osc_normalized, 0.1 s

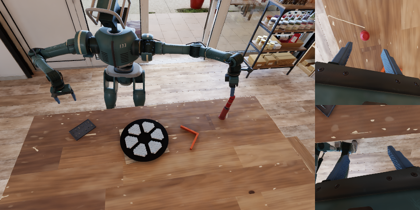R 339 -318 123, 0 0 -100, 31 -95 -1, 92. L 337 750 283, 6 25 -97, 97 -23 0, 70. Base. Camera 1100 282 983, -66 1 -75, -2 100 4

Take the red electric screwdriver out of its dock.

[0.000, 0.000, 0.000, 0.000, 0.000, 0.000, -0.67, -0.005, 0.007, -0.019, 0.000, 0.000, 0.000, -0.27, 0.000, 0.000, 0.000]
